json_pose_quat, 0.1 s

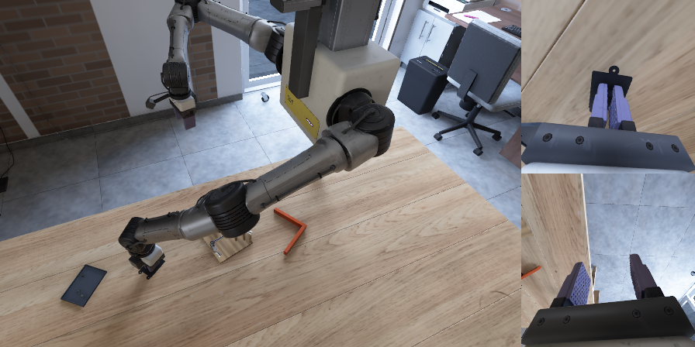R 400 -241 1019, 0 0 -100, 21 -98 0, 58. L 637 112 775, 0 0 -100, -58 81 -1, 7. Base. Camera 521 666 1701, -28 -62 -73, -92 40 2
{"right": {"position": [0.400, -0.241, 1.019], "rotation": [0.000, 0.994, 0.105, 0.000], "gripper": 0.058}, "left": {"position": [0.637, 0.112, 0.775], "rotation": [0.000, -0.307, 0.952, -0.003], "gripper": 0.007}, "base": [0.000, 0.000, 0.000]}

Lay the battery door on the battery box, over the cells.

{"right": {"rotation": [0.000, 0.994, 0.105, -0.001]}, "left": {"position": [0.637, 0.112, 0.781], "rotation": [0.001, -0.307, 0.952, -0.003], "gripper": 0.000}}
